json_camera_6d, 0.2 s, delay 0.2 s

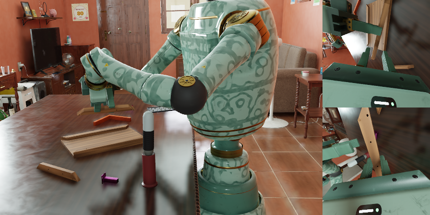R -174 -2 1152, 22 85 -48, -17 52 84, 23. L -214 -14 1092, -17 51 84, 21 85 -48, 35. Base. Camera 483, -3 -97 -26
{"right": {"position": [-0.174, -0.002, 1.152], "rotation": [-0.961, 0.103, -0.259, -0.170, 0.519, 0.838], "gripper": 0.023}, "left": {"position": [-0.214, -0.014, 1.092], "rotation": [0.962, -0.097, 0.256, 0.213, 0.853, -0.476], "gripper": 0.035}, "base": [0.000, 0.000, 0.000]}

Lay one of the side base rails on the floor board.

{"right": {"position": [-0.174, -0.002, 1.152], "rotation": [-0.961, 0.102, -0.259, -0.171, 0.518, 0.838], "gripper": 0.013}, "left": {"position": [-0.209, -0.027, 1.069], "rotation": [0.963, -0.098, 0.251, 0.211, 0.853, -0.477], "gripper": 0.035}, "base": [0.000, 0.000, 0.000]}
